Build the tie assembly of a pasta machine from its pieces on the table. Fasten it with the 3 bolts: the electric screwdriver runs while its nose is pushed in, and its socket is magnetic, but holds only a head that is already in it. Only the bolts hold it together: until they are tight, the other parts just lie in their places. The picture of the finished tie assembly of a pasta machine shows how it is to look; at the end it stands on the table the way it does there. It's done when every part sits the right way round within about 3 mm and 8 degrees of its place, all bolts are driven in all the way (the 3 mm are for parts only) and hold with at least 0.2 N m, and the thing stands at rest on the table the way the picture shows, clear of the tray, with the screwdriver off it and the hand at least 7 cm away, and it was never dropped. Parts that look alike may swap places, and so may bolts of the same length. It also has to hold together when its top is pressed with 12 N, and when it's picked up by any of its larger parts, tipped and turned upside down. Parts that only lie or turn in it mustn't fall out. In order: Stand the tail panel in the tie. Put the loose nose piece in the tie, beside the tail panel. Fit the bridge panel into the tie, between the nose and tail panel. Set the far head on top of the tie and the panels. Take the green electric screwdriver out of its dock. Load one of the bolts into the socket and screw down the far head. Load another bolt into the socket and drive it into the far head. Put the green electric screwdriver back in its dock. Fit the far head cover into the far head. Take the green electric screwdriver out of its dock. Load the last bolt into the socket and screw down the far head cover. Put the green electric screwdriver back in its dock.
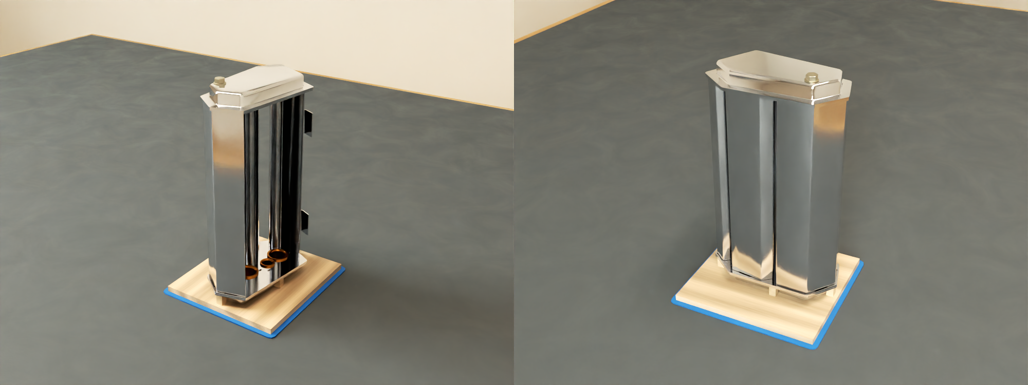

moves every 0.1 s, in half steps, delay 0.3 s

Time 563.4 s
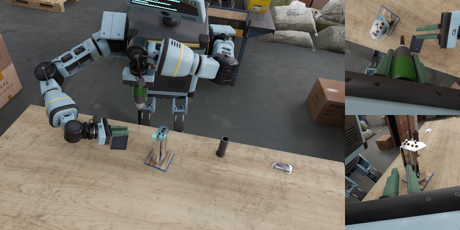C543 R467705444591524533534500406016e377672489 L480664449500600500400500504036e555626453

L579520492
L565506495
L549512497
L533506498
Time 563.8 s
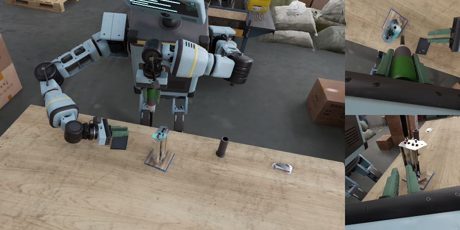C543 R467705444591524533534500406016e377672489 L494665448500600500400500504036e567623452

L522502497
L512502498
L506500500
hold
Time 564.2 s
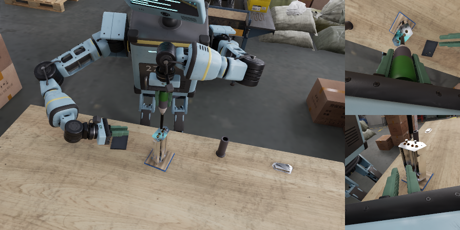C543 R467705444591524533534500406016e377671489 L504667447500600500400500504036e579625453

hold
hold
hold
hold
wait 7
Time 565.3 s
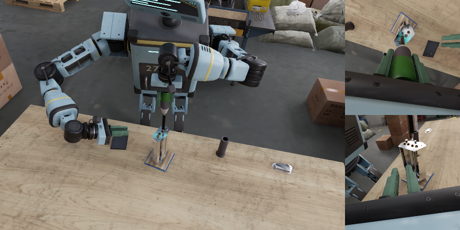C543 R467705444591524533534500406016e377671489 L505668447501600500400501504036e581626453

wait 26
L500500500
L499508502
L499514504
L499516504
L499516504
L499514504
L501510502
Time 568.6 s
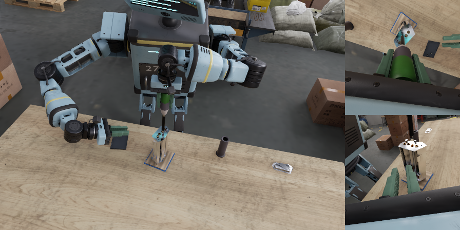C543 R467705444591524533534500406016e377671489 L505670447501600500400501504036e581627452

L500506500
L500502500
L500500500
hold
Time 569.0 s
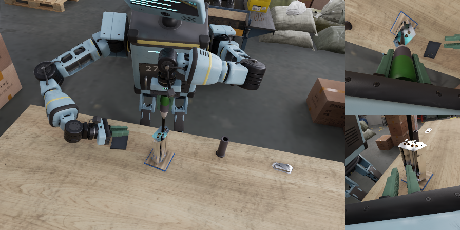C543 R467705444591524533534500406016e377671489 L505673448501600500400501504036e581629452

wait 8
L501500502
L501504502
hold
L500502500
L500504500
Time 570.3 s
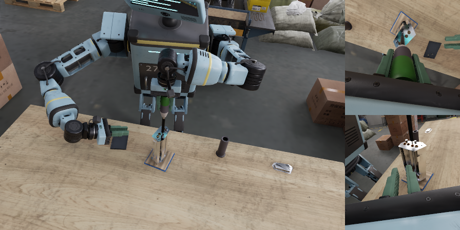C543 R467705444591524533534500406016e377671489 L505674448501600500400501504036e581629452

L500504500
hold
hold
hold
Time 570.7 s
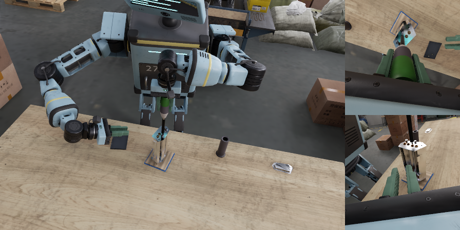C543 R467705444591524533534500406016e377671489 L505675448501600500400500504036e581630452

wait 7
L500500500
L500502500
L500502500
L502502499
L501502502
hold
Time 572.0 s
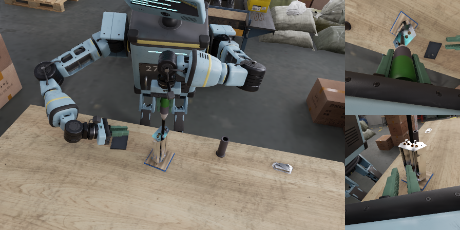C543 R467705444591524533534500406016e377671489 L505676448501600500400501504036e581630452

L498504501
hold
L499506498
hold
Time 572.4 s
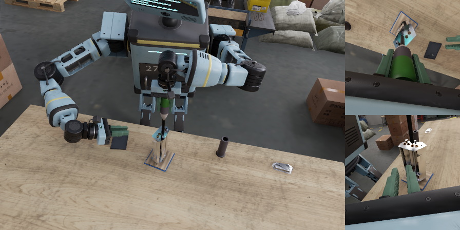C543 R467705444591524533534500406016e377671489 L505676448500600500400500504036e581630452

L500508500
L500508500
L500508500
L500508500
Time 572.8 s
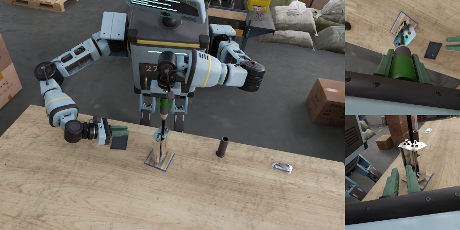C543 R467705444591524533534500406016e377671489 L505676448501600500400501504036e581630452

L500510500
L500510500
L500510500
L500510500
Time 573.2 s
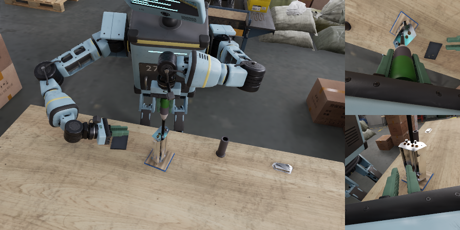C543 R467705444591524533534500406016e377671489 L505677448501600500400501504036e581631452

L500512500
hold
L500512500
hold
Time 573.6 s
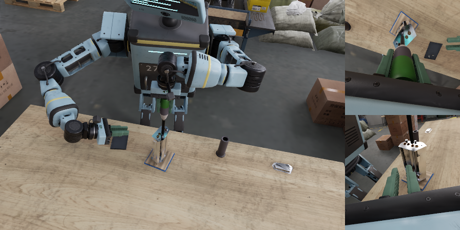C543 R467705444591524533534500406016e377671489 L505677448501600500400501504036e581631452

L500512500
hold
hold
hold
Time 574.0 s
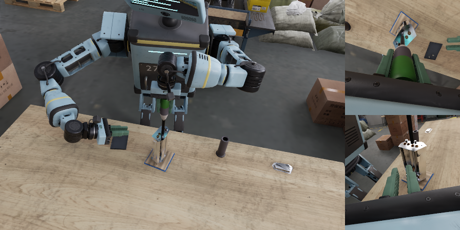C543 R467705444591524533534500406016e377671489 L505677448501600500400501504036e581631452

hold
hold
hold
hold
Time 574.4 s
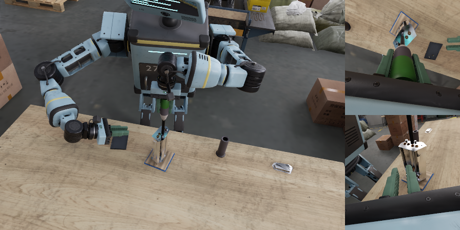C543 R467705444591524533534500406016e377671489 L505677448501600500400501504036e581631452

hold
hold
hold
hold
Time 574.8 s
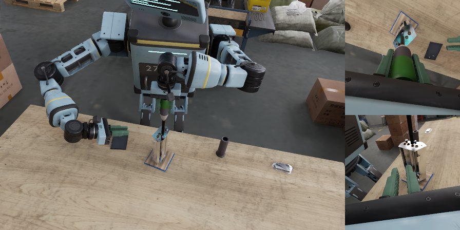C543 R467705444591524533534500406016e377671489 L505678448501600500400501504036e581631452

hold
hold
hold
hold
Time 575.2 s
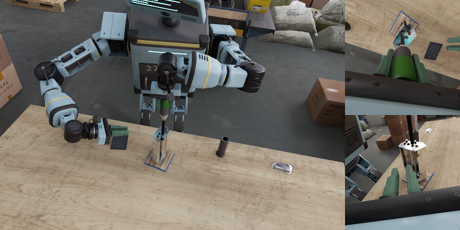C543 R467705444591524533534500406016e377671489 L505678448501600500400501503035e581631452

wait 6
L500506500
L500500500
L500498500
L500498500
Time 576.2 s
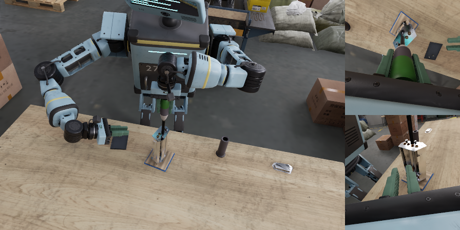C543 R467705444591524533534500406016e377671489 L505678448501600500400501504036e581631452

L500496500
L500496500
L501494502
L501490502
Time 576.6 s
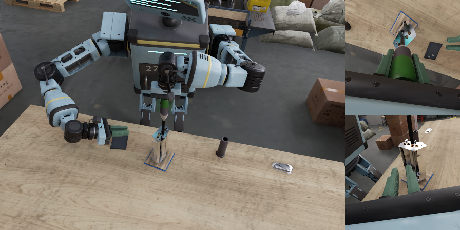C543 R467705444591524533534500406016e377671489 L505677448500600500400500504036e581631452

L499488502
L498488501
L500492500
hold
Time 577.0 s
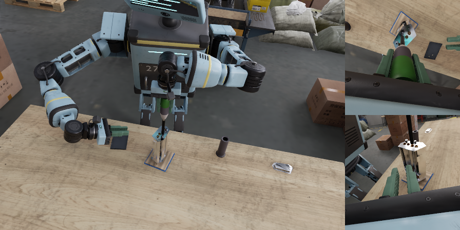C543 R467705444591524533534500406016e377671489 L505676448500600500400500504036e581631452

hold
hold
hold
hold
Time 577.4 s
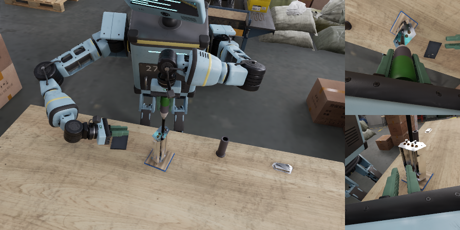C543 R467705444591524533534500406016e377671489 L505675448501600500400501504036e581630452

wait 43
L500494500
L500478500
L500460500
L500446500e498466507
L500440500
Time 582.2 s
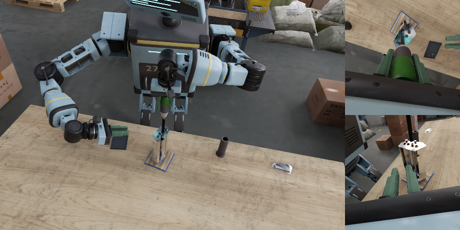C543 R467705444591524533534500406016e377671489 L505674448501600500400501504036e581630452

L500448500
L500462500
L500482500
hold
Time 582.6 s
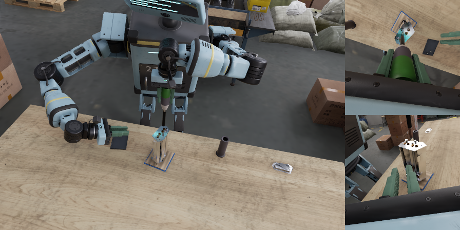C543 R467705444591524533534500406016e377672489 L505663448500600500400500504036e580624453

L500498500
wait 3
B497503496
B489510485
B479518471
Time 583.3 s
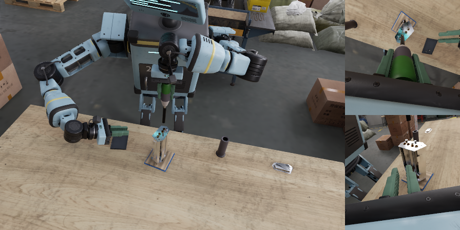C543 R467705444591524533534500406016e377672489 L505659448501600500400501504036e580621454

B471525461
B468528457
B470526460
B477520469
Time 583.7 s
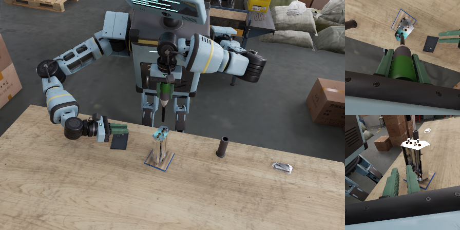C543 R466706450593524529530500405016e378672499 L504660452501600501400501508036e579621455

B487512482
hold
hold
hold
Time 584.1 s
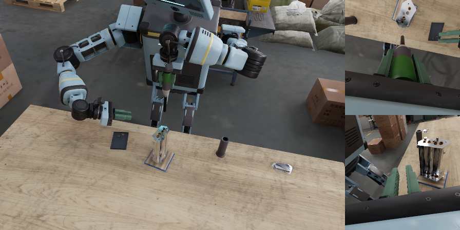C543 R468705469595524518518500402016e385672527 L506659467500600500402500520036e580621459

hold
hold
hold
hold
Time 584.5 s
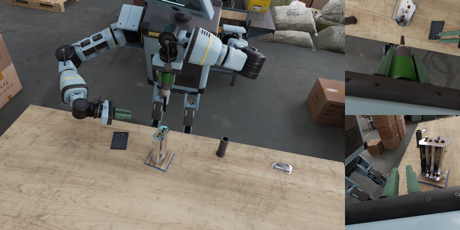C543 R467705469596524517517500402016e386672529 L505659466501600500402501521036e580621459

hold
hold
hold
hold
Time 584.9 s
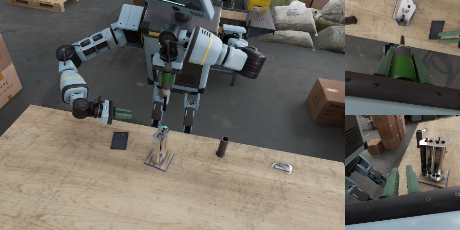C543 R468705469596524517517500402016e386672529 L506659467501600500402501521036e580621459

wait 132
R498502501499500503500
R495510503498502510500
R491520505497506521500
R488526506498508530500
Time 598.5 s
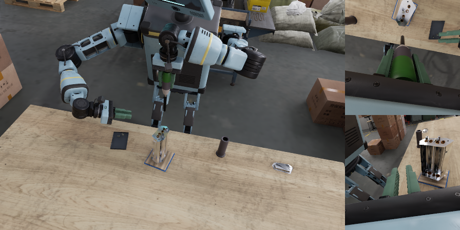C543 R468705469596524517517500402016e386672529 L506659467501600500402501521036e580621459

R483532506496508536500
R479540508495508543500
R476544510494510550500
R474544511496512554500
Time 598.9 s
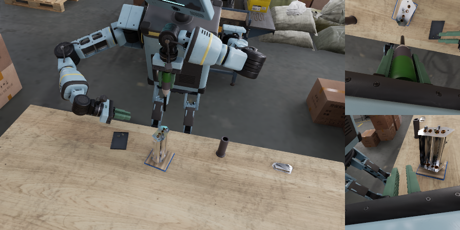C543 R466709470592538513514501401016e384669531 L506659467501600500402501521036e580621459

R471544510498512553500
R470542511499512552500
R469542514500512554505e501476484
R469540514500512554500
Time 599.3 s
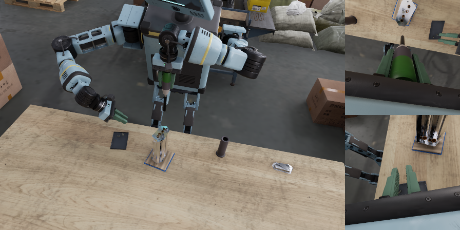C543 R461718472572569505506501400016e381662534 L506659467501600500402501521036e580621459

R470536511501512551503
R471532510504510547500
R476530510503508541504
R479522508503508532500
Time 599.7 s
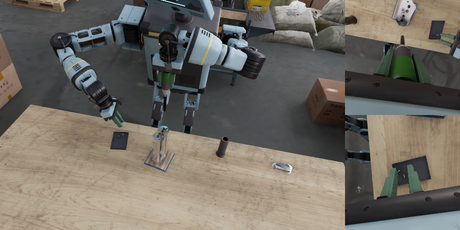C543 R454728475540592499496501400021e382658531 L506659467501600500402501521036e580622459

R484516508503506523500
R489512505502504517500
R493508504502502513500
R496504502
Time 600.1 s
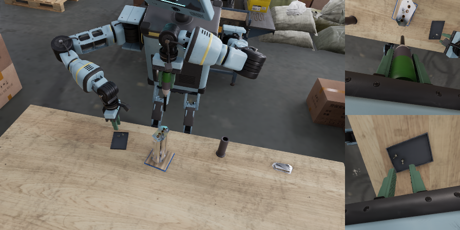C543 R448734477511599500489501401028e385658524 L506659467501600500402501521036e580621459

R498502501499500503505
hold
R499500503500500500497
hold
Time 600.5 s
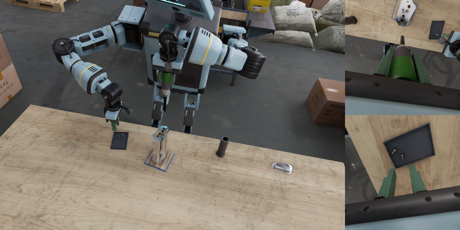C543 R447736478501600501487501401028e386659521 L506659467501600500402501521036e580621459

R500500500
hold
hold
hold
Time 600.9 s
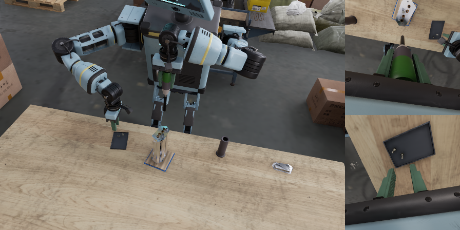C543 R447736478501600500487500401030e386659522 L506659467501600500402501521036e580621459

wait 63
R500502500500500500491
R500516500
R500534500501500502485e507510492
R500546500
R500546500
R500540500
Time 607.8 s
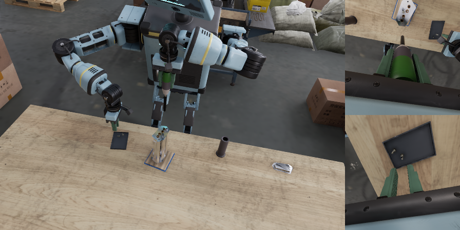C543 R447738478501600501487501401015e387660521 L506659467501600500402501521036e580621459

R500530500
R500520500
R500514500
R500510500
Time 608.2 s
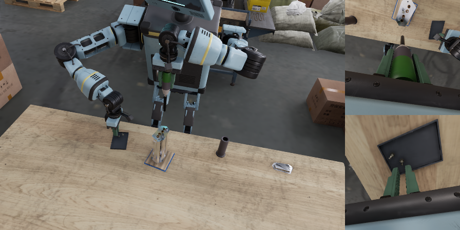C543 R446748478500600501487501401013e388664520 L506659467501600500402501521036e580621459

R500508500
R500506500
R501504502
R500504500
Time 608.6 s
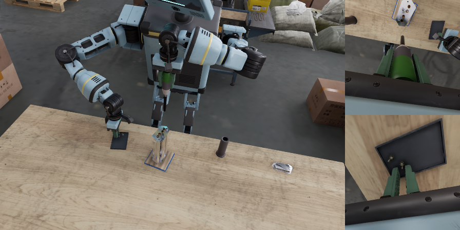C543 R446751478500600501487501401013e389665520 L506659467501600500402501521036e580621459

R500504500
hold
hold
hold
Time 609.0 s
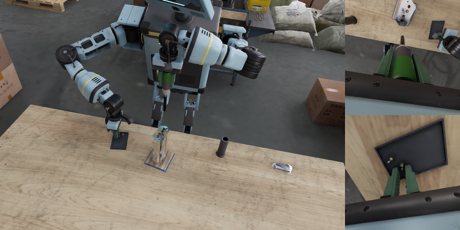C543 R446752478500600501487501401013e389666519 L506659467501600500402501521036e580621459

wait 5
R500500500500500500487
hold
hold
hold
hold
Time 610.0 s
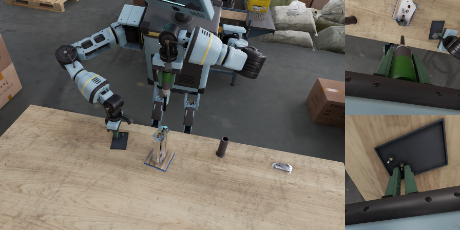C543 R447752478500600501487501401004e389666519 L506659467501600500402501521036e580621459

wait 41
R500496500 L495498498
R500488500 L481498489
R502478499499502498500e496484500 L463500481
R503474496498502496500 L450500472
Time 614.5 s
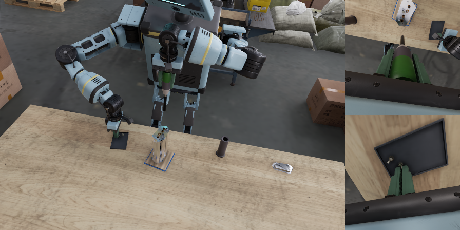C543 R447752478500600501487501401003e389666519 L506659467501600500402501521036e580621459

R506472495498500492500 L439500464
R512472492500500487500 L430500459
R517468485497500481500 L429498458
R526466480495500473500 L441498463
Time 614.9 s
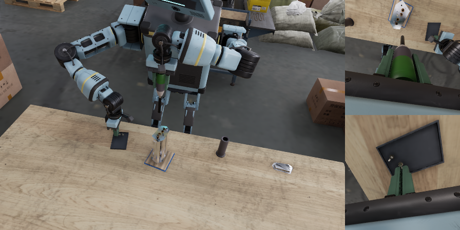C543 R447748478501600500486500401003e388664520 L498659463501600501402501521036e573621460

R533464476495500464500 L458500470
R534462474494502462500 L470500477
R534460474494502462500 L479498486
R533460472494502462500 L489498492
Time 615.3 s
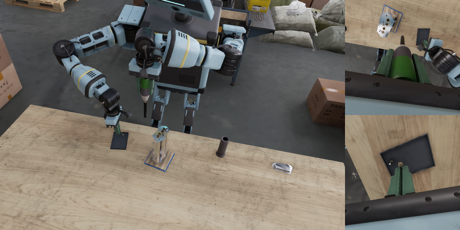C543 R451741475516599498486500401003e386662523 L484659454501600501402501521036e558622463

R534460474494502462500 L495498496
R534460474494502462500
R534458474494500462500e498504505
R532458475494500462500
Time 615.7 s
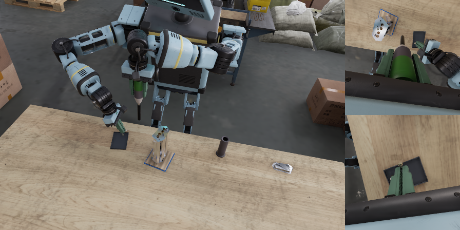C543 R458732469543590494485500401003e384662527 L479660450501600500402501521036e552622465

R531456473493502463500
R531456473493502463500
R531456473494502462500
R530456476494502462500
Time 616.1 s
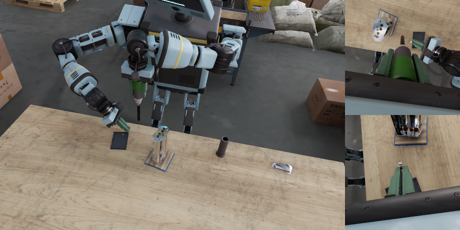C543 R466723463566574490485500401003e384663528 L479660450501600500402501521036e552622465

R528456477493500465500
R528458477494500467500
R525464478495502469500
R519472484496502475500
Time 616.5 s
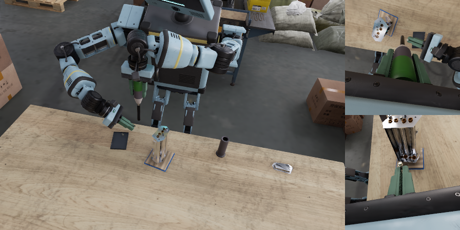C543 R471715458582555486483500401003e385669529 L479660450501600500402501521036e552622465

R512478489495500482500
R509484491497500486500
R506490495
R504494498500500496500
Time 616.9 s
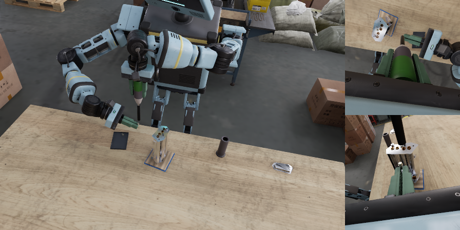C543 R477705452594531484483501401003e388675528 L479660450501600500402501521036e552622465

R502496499
hold
hold
hold
